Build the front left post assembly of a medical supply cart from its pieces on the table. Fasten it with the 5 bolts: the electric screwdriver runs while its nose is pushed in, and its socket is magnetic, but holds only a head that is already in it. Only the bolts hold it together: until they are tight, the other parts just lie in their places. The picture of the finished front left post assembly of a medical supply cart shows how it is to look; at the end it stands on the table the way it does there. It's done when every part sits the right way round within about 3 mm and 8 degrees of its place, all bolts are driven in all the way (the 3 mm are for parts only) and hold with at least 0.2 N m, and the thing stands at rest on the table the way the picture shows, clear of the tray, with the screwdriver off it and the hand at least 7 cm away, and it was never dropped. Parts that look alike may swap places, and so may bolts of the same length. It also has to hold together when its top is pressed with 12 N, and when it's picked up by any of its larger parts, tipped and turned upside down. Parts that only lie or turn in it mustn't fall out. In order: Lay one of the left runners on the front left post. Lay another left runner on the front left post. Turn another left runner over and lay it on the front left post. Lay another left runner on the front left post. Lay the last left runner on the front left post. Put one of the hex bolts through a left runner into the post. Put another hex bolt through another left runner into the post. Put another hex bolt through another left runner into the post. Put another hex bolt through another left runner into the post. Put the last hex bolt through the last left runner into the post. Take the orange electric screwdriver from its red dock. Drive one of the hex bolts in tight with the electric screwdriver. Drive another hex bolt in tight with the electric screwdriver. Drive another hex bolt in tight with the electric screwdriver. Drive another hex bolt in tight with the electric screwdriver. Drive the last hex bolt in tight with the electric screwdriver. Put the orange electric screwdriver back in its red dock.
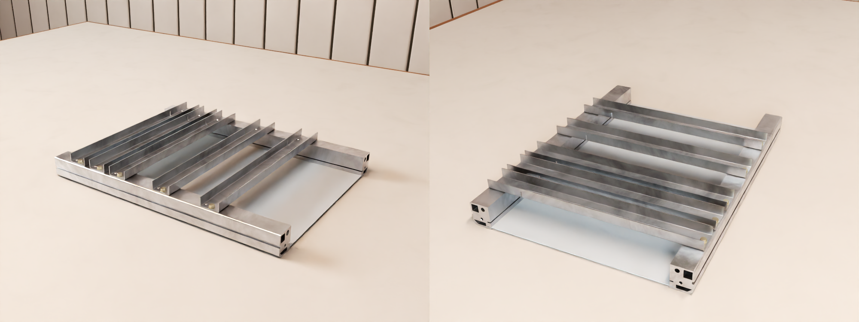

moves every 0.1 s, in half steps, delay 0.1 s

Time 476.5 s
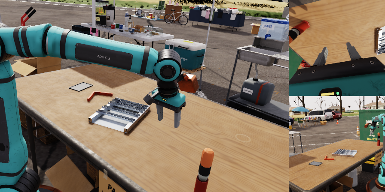C523 R534607440514598516423500563060

R583462391484508512500
R583462391484508512500
R583462391484508512500
R579466397486506512500
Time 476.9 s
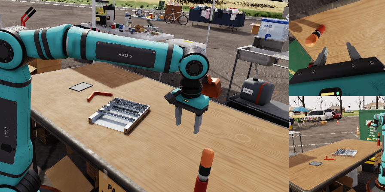C523 R547601422507599507426501567060

R573476405486506512500
R557500423489504509500
R541524441492504506500
R522534463495502503500
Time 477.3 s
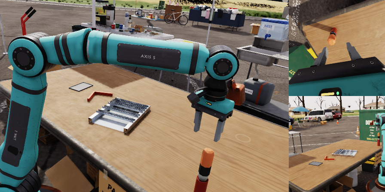C523 R558599408501600500428500570060

R510532480
hold
hold
hold
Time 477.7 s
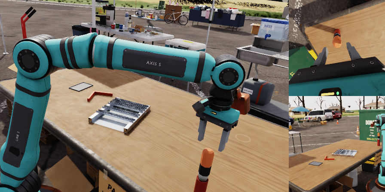C523 R560604404500600499429501570060

hold
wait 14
R496502499
R494514498
R494530498
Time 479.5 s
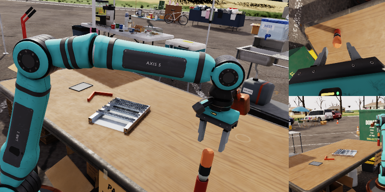C523 R560604404500600499429501570060

R494548500
R496560501
R496568501499502502500
R498568499
